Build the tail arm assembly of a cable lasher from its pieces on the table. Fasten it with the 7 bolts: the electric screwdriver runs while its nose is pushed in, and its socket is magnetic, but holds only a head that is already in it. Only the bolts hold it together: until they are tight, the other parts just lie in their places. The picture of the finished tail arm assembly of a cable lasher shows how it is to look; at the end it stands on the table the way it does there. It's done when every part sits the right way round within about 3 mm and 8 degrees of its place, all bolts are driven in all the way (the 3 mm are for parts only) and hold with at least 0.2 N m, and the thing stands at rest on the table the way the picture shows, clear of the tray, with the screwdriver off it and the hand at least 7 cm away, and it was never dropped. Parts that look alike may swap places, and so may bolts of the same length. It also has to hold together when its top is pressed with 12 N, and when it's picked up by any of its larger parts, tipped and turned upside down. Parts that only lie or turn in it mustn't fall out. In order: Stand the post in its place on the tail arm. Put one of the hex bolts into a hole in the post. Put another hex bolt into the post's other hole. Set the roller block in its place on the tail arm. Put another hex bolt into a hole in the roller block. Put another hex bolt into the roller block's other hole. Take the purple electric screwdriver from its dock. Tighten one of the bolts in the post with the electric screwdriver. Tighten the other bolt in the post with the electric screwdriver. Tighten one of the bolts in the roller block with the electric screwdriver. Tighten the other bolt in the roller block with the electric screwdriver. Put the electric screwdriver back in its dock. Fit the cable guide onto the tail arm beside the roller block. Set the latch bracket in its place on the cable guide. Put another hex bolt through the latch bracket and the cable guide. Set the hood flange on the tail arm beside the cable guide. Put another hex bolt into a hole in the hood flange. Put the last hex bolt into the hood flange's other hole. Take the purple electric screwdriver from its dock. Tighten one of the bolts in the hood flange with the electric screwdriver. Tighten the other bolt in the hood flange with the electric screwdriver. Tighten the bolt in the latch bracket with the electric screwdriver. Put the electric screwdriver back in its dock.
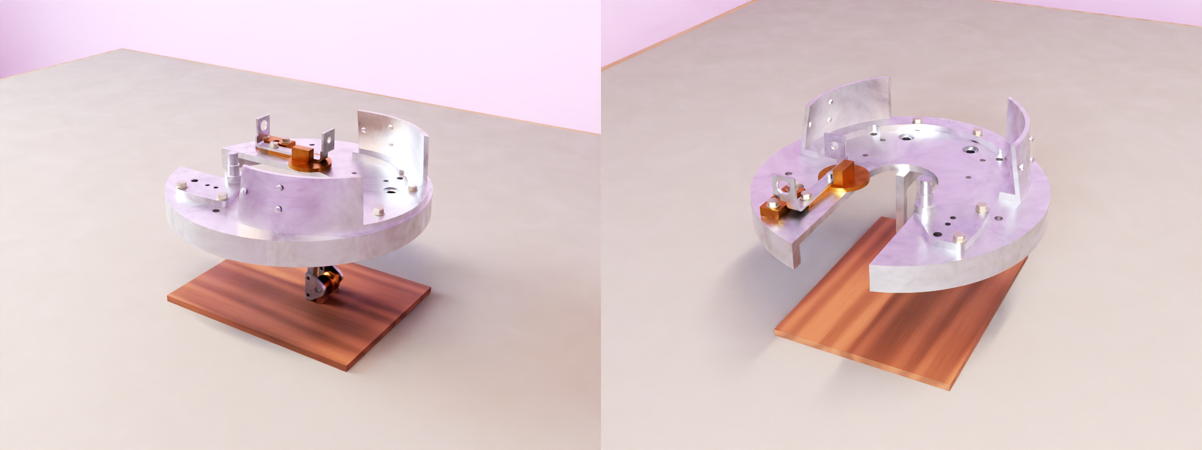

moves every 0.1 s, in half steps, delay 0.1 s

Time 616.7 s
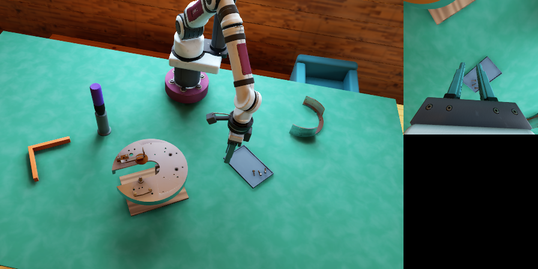C551 R542737424489599499512502599027

R592538501503468510500
R584540501501472509500
R570538502500476507500
R550532501501482504500
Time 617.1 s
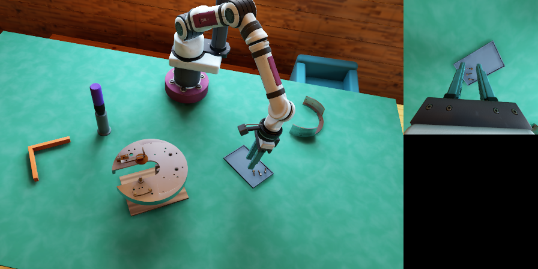C551 R559745424481598497491501600027

R533528501500490503500
R517520500500494500500
hold
hold
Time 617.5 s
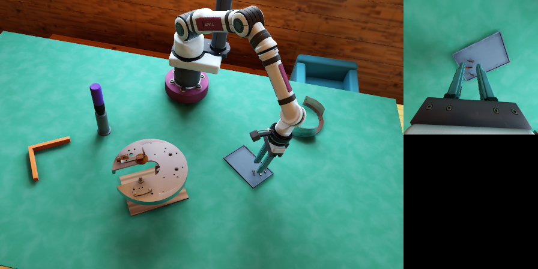C551 R563749425480598497485500599027

hold
R500500500
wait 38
R500504500500502500500
R498520497500504500500
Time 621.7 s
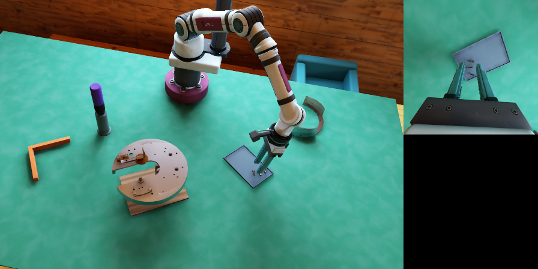C551 R563749425480598497485500599027

R495532496500504500500
R495534496500504500500
R494528499
R497518500
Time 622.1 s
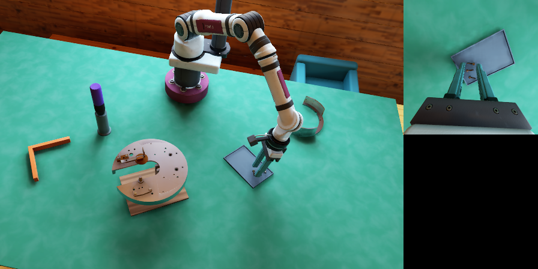C551 R563756424480598498488500599027

R497512500
R497508500
R497506500
R498506501
